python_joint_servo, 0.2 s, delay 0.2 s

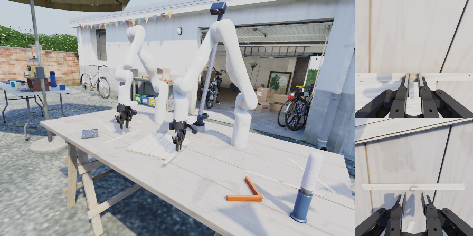R joints -7 33 -19 115 19 35 71, 447 -285 73, 0 0 -100, 99 11 0, 32. L joints 24 35 -3 110 3 35 49, 440 143 63, 0 0 -100, 98 21 0, 17. Camera 1170 656 466, -78 -57 -27, -60 80 6
right.servo_j([-0.129, 0.579, -0.338, 2.012, 0.330, 0.604, 1.247])
right.gripper.move(0.032)
left.servo_j([0.422, 0.618, -0.050, 1.912, 0.050, 0.615, 0.853])
left.gripper.move(0.017)

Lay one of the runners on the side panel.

right.servo_j([-0.129, 0.578, -0.339, 2.012, 0.330, 0.603, 1.248])
left.servo_j([0.641, 0.653, -0.032, 1.805, 0.033, 0.686, 0.629])
left.gripper.move(0.000)
